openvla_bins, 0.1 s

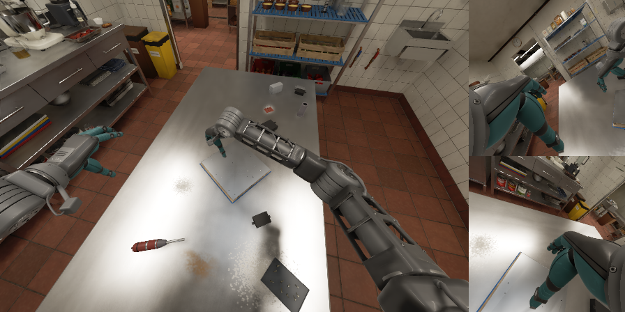R -80 -39 687, 6 61 79, -63 -59 51, 96, tips 15 -12 123, 21 106 124, 4 106 126, -13 107 122. L -345 -6 449, 3 7 100, -8 99 -6, 96, tips 15 12 123, 22 -106 124, 4 -106 125, -12 -107 122. Base. Head -16 56. Camera 1497, 0 -56 -83

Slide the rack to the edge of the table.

117 133 139 121 131 125 255 128 128 128 128 128 128 128 128 128 128 128 128 128 128 128 128 128 128 254 128 128 128 128 128 128 128 128 128 128 128 128 128 128 128 128 128
